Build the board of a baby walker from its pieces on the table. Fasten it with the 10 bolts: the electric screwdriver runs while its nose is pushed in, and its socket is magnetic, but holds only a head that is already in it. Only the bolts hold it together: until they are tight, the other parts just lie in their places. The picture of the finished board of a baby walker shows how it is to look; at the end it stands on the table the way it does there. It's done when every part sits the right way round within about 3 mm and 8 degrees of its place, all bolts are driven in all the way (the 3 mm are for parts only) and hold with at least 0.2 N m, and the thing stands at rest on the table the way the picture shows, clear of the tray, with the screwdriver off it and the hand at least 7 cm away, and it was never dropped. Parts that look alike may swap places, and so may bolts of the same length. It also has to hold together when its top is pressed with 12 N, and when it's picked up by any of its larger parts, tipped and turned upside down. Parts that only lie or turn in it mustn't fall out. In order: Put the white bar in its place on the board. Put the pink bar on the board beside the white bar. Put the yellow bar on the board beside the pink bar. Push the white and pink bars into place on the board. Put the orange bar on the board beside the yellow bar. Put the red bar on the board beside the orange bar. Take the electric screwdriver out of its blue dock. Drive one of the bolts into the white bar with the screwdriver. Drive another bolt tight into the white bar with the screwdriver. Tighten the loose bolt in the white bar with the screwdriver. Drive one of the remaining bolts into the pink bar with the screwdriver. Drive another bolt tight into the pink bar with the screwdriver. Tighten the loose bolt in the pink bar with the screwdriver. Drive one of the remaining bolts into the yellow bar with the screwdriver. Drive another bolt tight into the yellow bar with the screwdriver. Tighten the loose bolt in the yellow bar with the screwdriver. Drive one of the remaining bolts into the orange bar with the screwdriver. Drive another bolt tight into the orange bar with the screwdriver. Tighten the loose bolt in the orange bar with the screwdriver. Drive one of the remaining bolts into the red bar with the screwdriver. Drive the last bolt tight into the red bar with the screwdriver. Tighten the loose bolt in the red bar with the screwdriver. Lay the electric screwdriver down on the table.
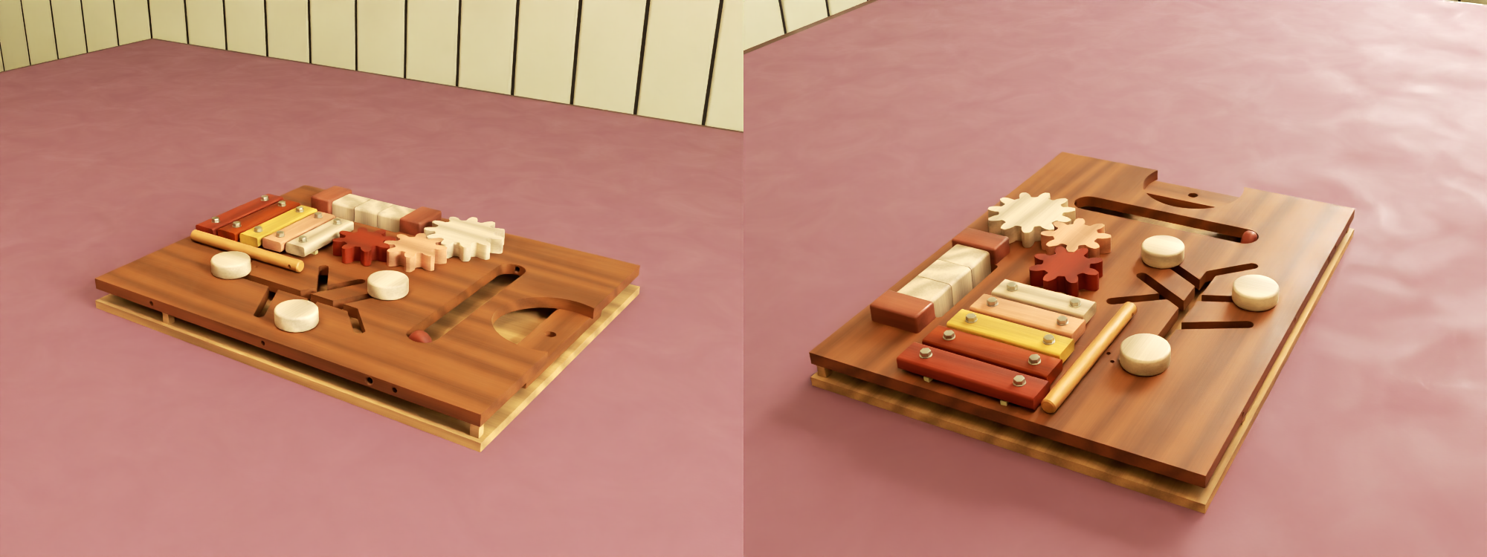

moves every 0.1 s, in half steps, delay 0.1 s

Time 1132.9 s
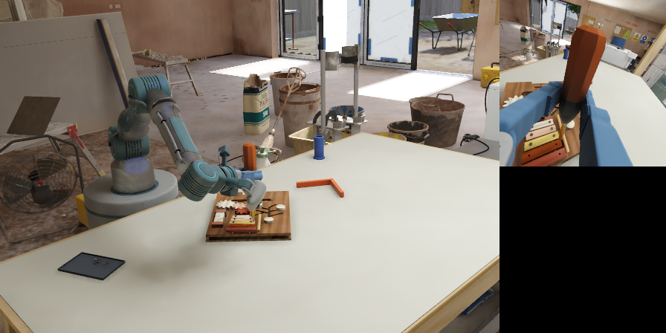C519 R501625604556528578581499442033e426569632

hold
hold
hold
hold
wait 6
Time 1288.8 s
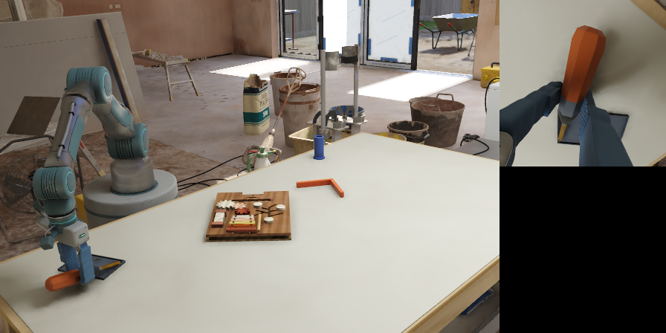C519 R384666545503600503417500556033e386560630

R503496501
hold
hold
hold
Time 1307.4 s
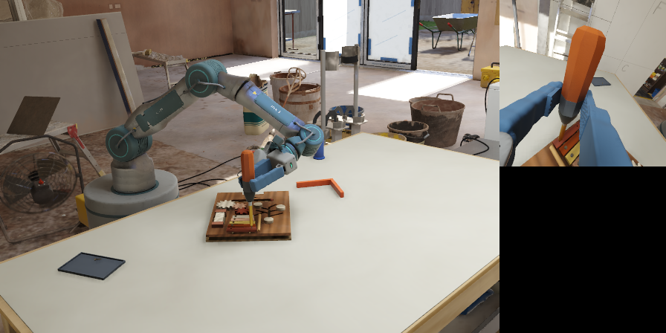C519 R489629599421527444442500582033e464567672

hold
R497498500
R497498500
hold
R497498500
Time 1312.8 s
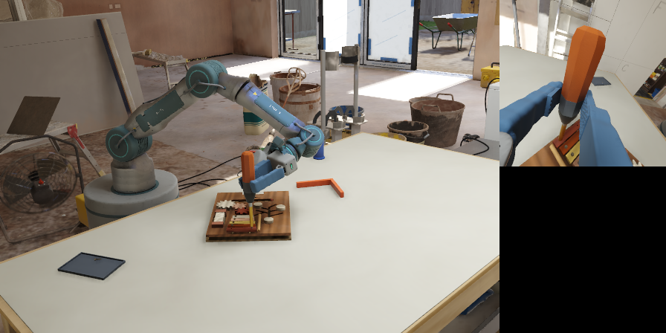C519 R489629599422527444442500582033e464567672

hold
R497498498
R497498498
R498498496
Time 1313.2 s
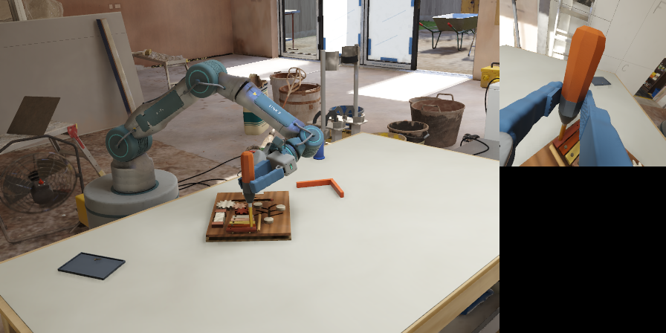C519 R489629599421527445442500582033e464567672

R500498497
R500498500
R500496503
hold
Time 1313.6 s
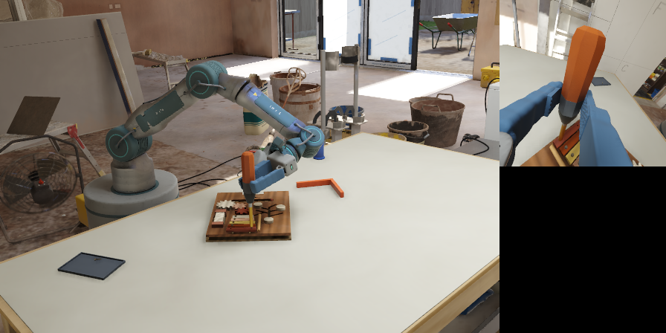C519 R489629598421527445442499582033e464567671

R498496503
R495496504
hold
R496496499
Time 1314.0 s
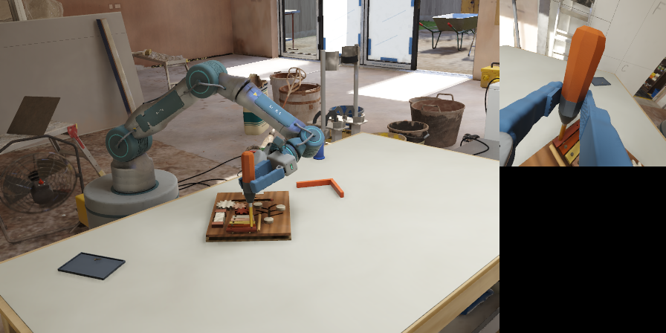C519 R489629599421527444442500582033e464567672

hold
R497498498
hold
hold
hold
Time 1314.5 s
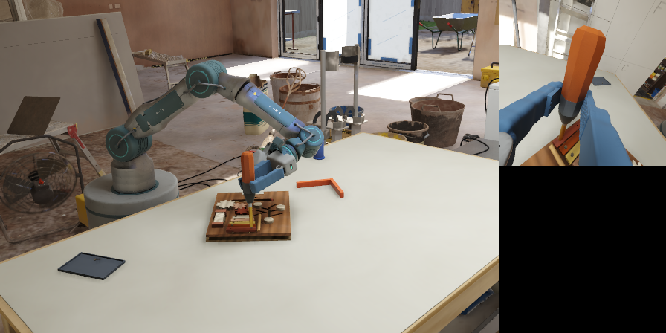C519 R489629599421527444442500582033e464567672

hold
hold
hold
hold
hold
hold
R497498500
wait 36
R497500500
hold
R498502499
hold
hold
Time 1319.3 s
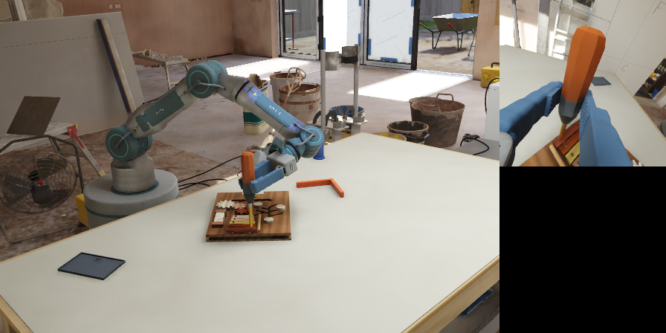C519 R489630599421527445442499582033e464568671

R497500500
R497502500
hold
hold
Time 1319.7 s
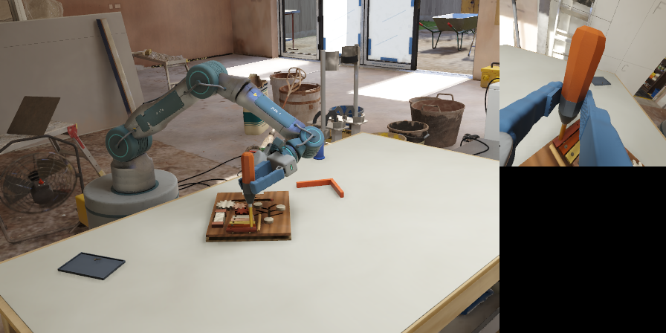C519 R489630599421527444442500582033e464568671

hold
R497502500
hold
hold
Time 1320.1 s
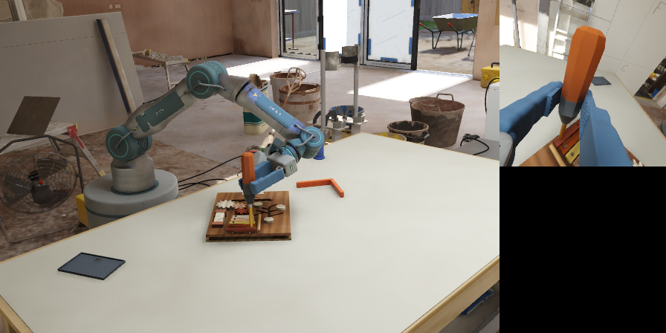C519 R489630599421527444442500582033e465568671

hold
R498502499
hold
hold
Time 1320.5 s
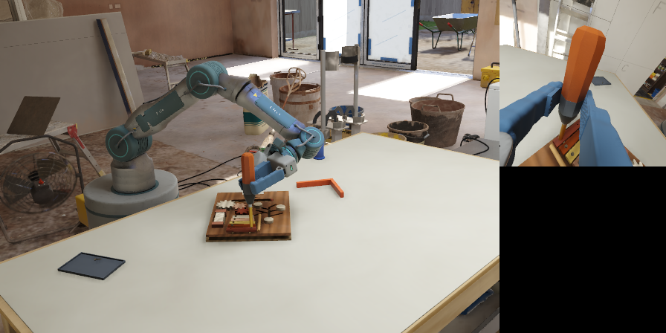C519 R489630599421527444442500582033e465568671

hold
R497502500
hold
hold
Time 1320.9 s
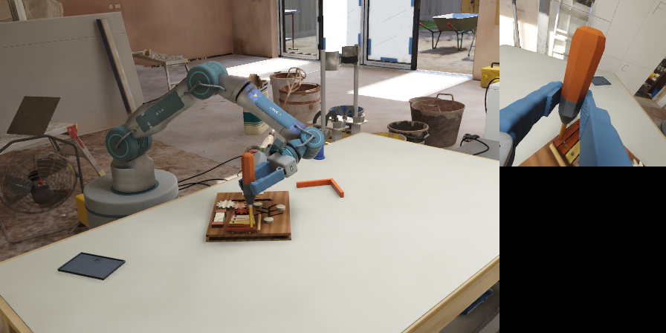C519 R489630599421527444442500582033e465568671

hold
R498502499
hold
hold
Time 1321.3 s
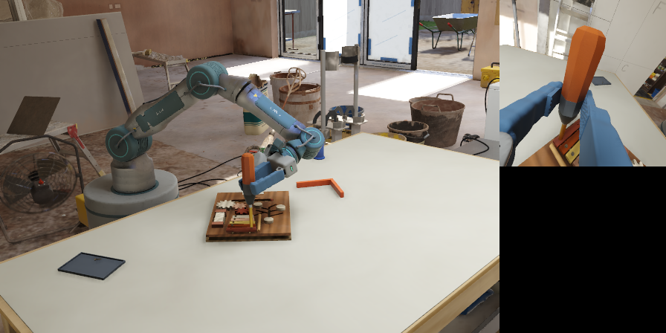C519 R489631599421527444442500582033e465568671

R496502499
hold
hold
R498502499
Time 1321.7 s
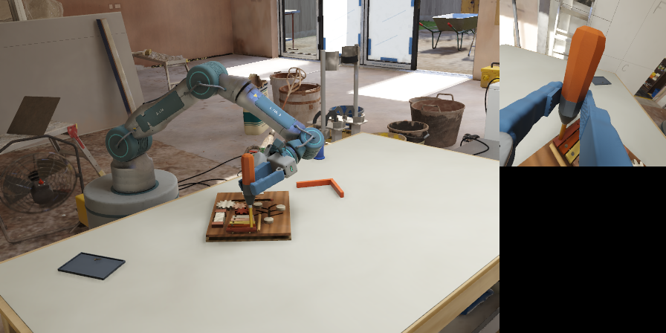C519 R489631599421527444442500582033e465568671

hold
hold
hold
hold
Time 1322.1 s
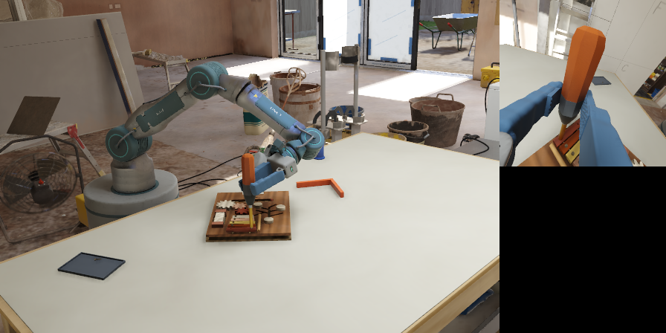C519 R489631599421527445442499582033e465568671

hold
R497498500
R497494500
R497492500
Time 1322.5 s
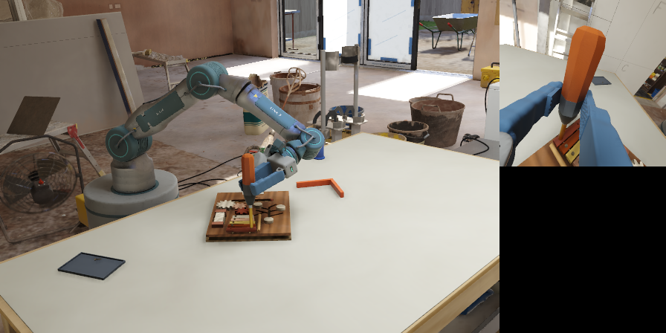C519 R489631599421527444442500582033e465568671

R497494500500498500500
R497494500500496500500
R496492499498494499500
hold
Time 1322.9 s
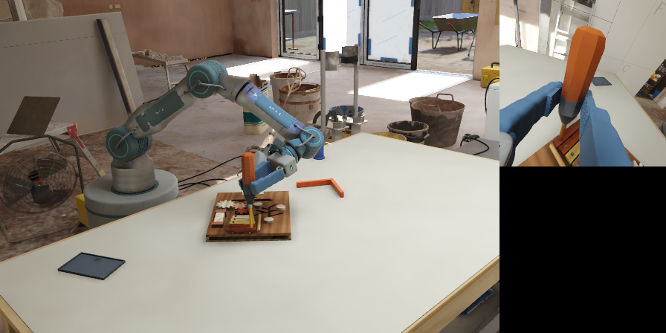C519 R489630599422527443441499581033e464567672

R497490500500498500500
hold
R497490500
R497490500
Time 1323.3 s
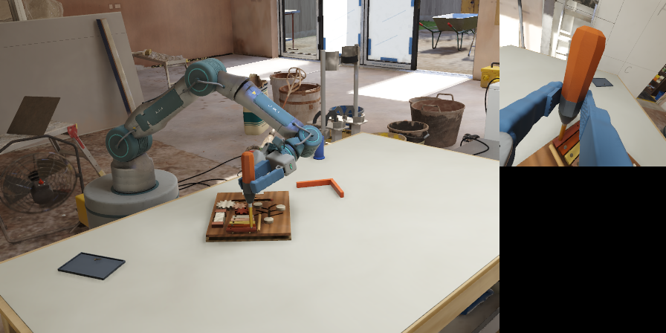C519 R489629598423527442439499579033e463566673

R497490500
hold
hold
hold
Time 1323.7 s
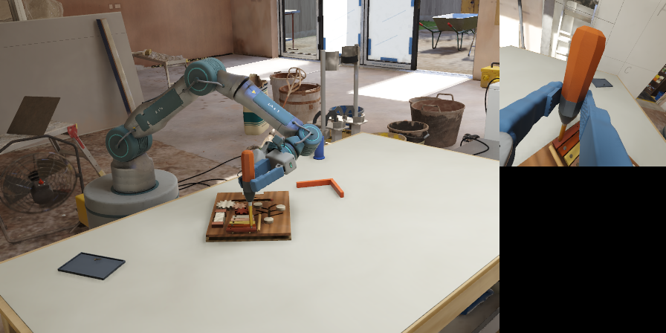C519 R489628598423527442439499579033e463565673

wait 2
R497494500
R497492500
R497488500
R497486500
R497484500
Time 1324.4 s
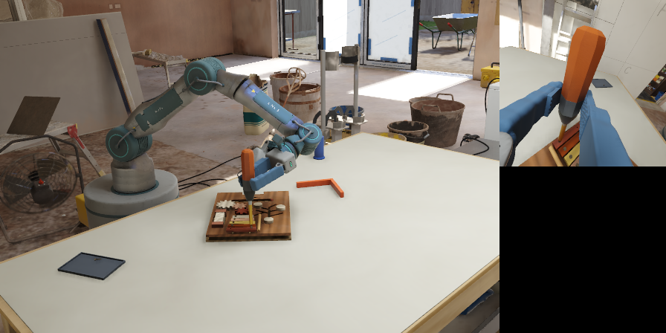C519 R489627598423527442439499579033e463565673

R497486500
R497490500
hold
hold
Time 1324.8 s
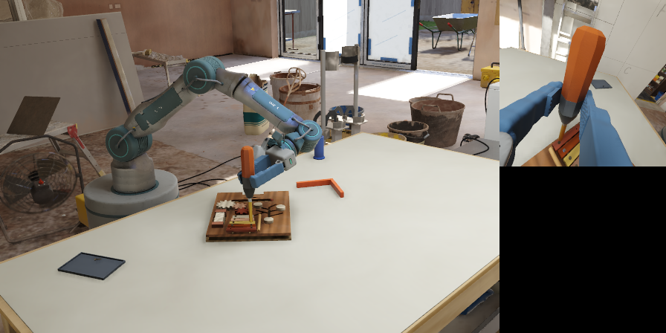C519 R489626598423527442439499579033e462564673

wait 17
R488486499
R476476494
R450478489500498497500
R427488484500496497500
